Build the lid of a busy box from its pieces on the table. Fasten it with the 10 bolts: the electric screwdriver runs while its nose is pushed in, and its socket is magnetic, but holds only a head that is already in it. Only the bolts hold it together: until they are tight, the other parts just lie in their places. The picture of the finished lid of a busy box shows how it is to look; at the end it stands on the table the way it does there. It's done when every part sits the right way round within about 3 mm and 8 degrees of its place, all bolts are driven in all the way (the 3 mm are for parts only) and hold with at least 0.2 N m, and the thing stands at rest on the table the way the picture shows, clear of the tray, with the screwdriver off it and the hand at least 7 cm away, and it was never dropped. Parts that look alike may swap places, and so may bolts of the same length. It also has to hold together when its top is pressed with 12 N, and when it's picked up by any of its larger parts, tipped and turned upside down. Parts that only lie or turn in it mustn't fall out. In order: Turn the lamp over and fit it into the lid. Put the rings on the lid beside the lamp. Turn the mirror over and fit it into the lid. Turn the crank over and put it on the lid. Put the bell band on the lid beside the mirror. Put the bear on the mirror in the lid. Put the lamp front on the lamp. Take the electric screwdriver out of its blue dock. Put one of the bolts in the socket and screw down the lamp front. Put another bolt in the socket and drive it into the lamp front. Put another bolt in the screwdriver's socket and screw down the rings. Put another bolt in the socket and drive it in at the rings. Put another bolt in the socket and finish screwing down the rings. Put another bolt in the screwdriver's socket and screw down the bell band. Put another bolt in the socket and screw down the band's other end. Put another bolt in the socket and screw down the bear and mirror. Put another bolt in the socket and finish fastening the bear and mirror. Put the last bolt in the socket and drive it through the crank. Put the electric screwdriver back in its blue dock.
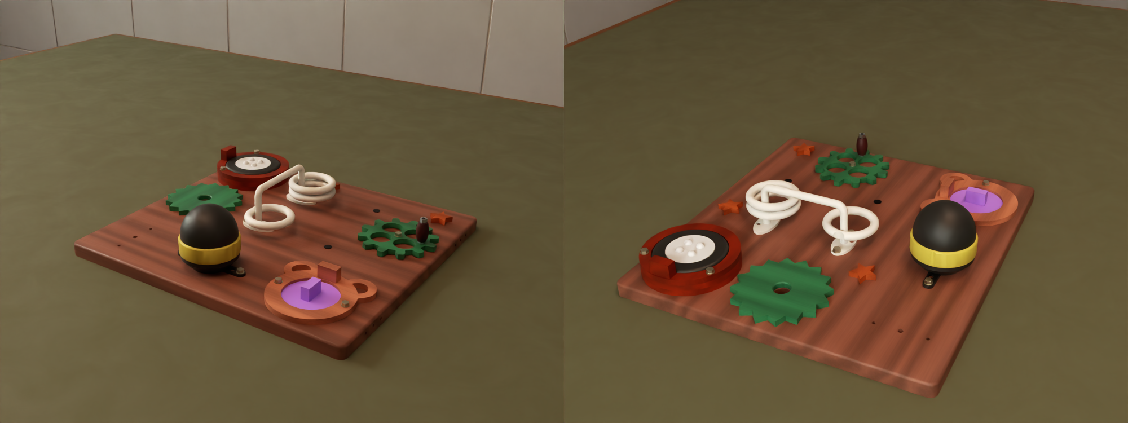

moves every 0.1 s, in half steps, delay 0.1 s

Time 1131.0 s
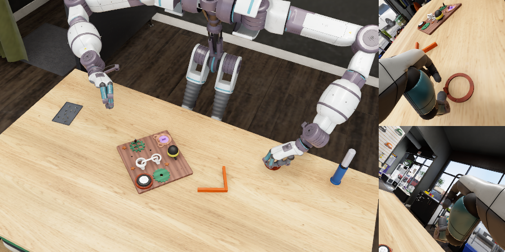C547 R437770525528565429525424440015t524534633i526583635m509554593e375745684 L619841514500600500599500515014t524466633i526417635m509446592e697714581

R531500517500482498500e498496498
R529506519504482500500e500500500
R525512521508482500500e500500500
R523514521510484502500e500500500
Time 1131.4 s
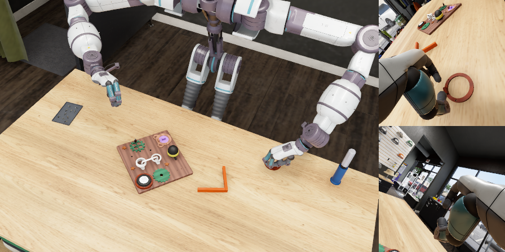C547 R443770528535566433531425442015t524534633i526583635m509554593e375745684 L619841514500600500599500515014t524466633i526417635m509446592e697714581

R519524521512486504500e500500498
R515526521514488504500e500500498
R509528520514490506500e500500500
R507534520516492507500e500500500
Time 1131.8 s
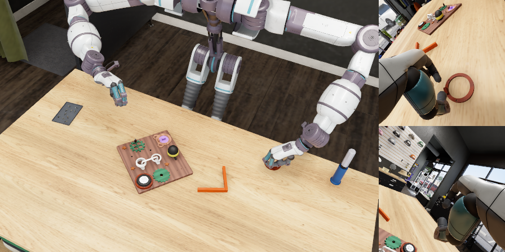C547 R447776533539573444540432439015t524534633i526583635m509554593e375745684 L619841514500600500599500515014t524466633i526417635m509446592e697714581

R501534518518494509500e500500498
R497534516518496509500e500498498
R494536514518500509500e498500498
R490534512518502511500e498498500
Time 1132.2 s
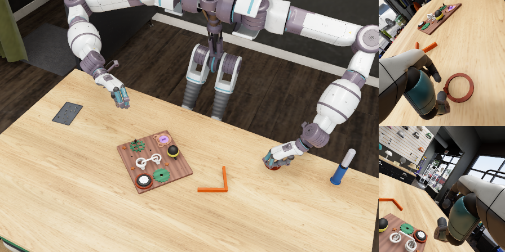C547 R447784537536581454545442432015t524534633i526583635m509554593e375745684 L619841514500600500599500515014t524466633i526417635m509446592e697714581

R486532510516504511500
R484524507514504510500e500498500
R482528507514506508500
R482526507514506508500
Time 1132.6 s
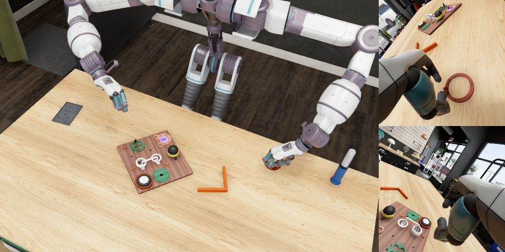C547 R443791539529588462546453425015t524534633i526583635m509554593e375745684 L619841514500600500599500515014t524466633i526417635m509446592e697714581

R480520503512508508500e500500500
R482520503510508508500
R484518503508508506500
R484512501506506506500
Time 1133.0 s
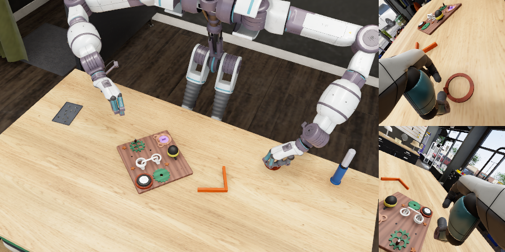C547 R439795540522592467544460420015t524534633i526583635m509554593e375745684 L619841514500600500599500515014t524466633i526417635m509446592e697714581

R486510502506506506500
R490510500
R492506500504504502500
R494504500
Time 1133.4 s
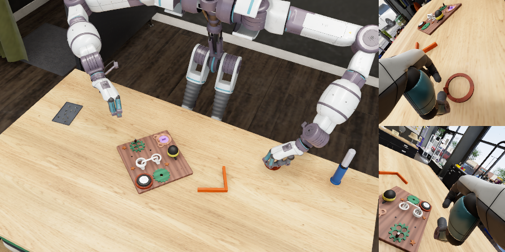C547 R437797540519593469543464417015t524534633i526583635m509554593e375745684 L619841514500600500599500515014t524466633i526417635m509446592e697714581

hold
R500502502500500502500
hold
hold
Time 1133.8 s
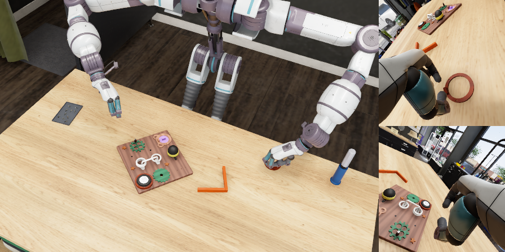C547 R436797541518594470543465417015t524534633i526583635m509554593e375745684 L619841514500600500599500515014t524466633i526417635m509446592e697714581

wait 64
R498500500t500501500i500499500
R492502504t500505500i500496500 L500504500
R480506511502500500500 L500510500
R461510525506498500500i500496500 L502520500
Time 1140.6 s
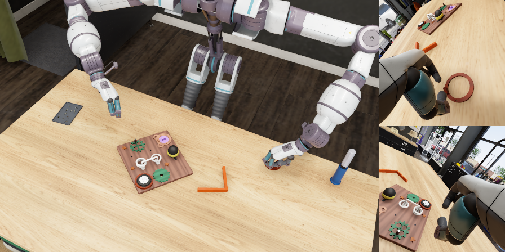C547 R435798542518594470543465417009t524537633i526580635m509554593e375744685 L619842514500600500599500515014t524466633i526417635m509446592e697714580

R443514536508496502500i500496500 L504526502
R426518547508494502500i500496500 L502526502
R416522555510492502500t500501500 L502520500
R412524557512492502500t500498500i500500501 L502512500
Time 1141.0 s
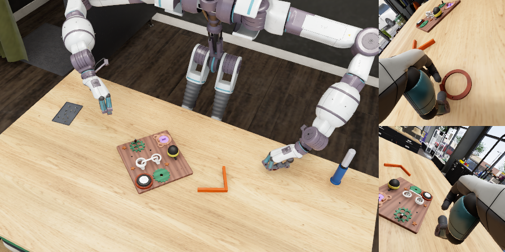C547 R421801551517596476547471416006t524539633i526576635m509554593e375737693 L619847514500600500599500515014t524466633i526417635m509446592e696715577

R412524553512494502500t500501499i500498499m500500499 L500506500t500498500i500501500
R414526555512494502500t501505498i501494498m500500496 Lt500499500
R416528557512494502500t501508497i501492496 L500502500t500498499i500502499m500500499
R416530555512492502500t501507498m500500496 Lt500495498i501505498m500500496
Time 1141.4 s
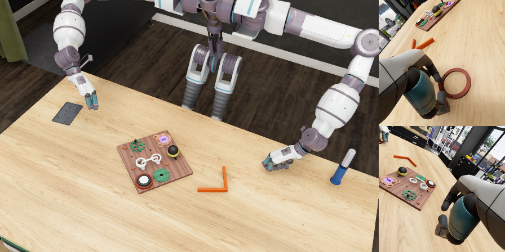C547 R403806563517597484551478417000t525543631i527570633m509554590e375731700 L619848514500600500599500515012t524465633i526418635m509446592e696715577

R414528553512492502500t499498502i499505502m500500503
R414530551512494502500m500500503 Lt501494498i501505498m500500496
R414528551512494502500 Lt501495499i501504499m500500496
R414528551512494502500m500500502 Lt500496499i500504499m500500496
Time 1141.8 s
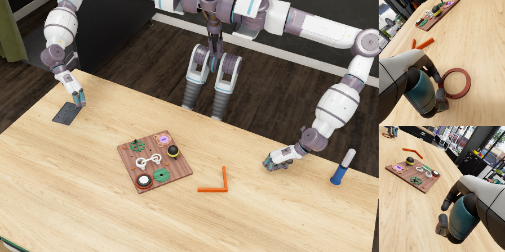C547 R385812574516598492555485418002t524542633i527575635m509554592e376729703 L619848514500600500599500515003t525459631i527424633m509446587e696715577

R416528551512494502500 Lt500496499i500504499m500500496
R420534549512494502500 Lt500495499i501505499m500500496
R424542543512492504500 Li501506499m500500496
R435556538512492504500 Lt500494499m500500497
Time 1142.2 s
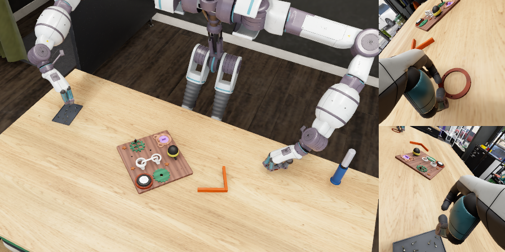C547 R369819584515599500559491420003t524541633i527575635m509554593e376730702 L619848514500600500599500515002t525458632i527424634m509445581e696715577

R445566532514494504500 Li501507498m500499497
R461576523512494504500 L500502500t500493498
R471578515510494504500
R482572511510494504500
